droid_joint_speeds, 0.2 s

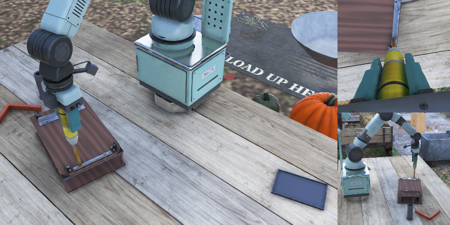R joints -10 35 0 97 1 47 8, 502 54 243, 0 1 -100, -1 100 1, 36. Camera 835 708 871, -56 -51 -66, -67 75 -1

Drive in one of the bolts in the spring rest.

[0.00, 0.01, 0.00, 0.01, 0.00, -0.02, 0.00, 0.99]
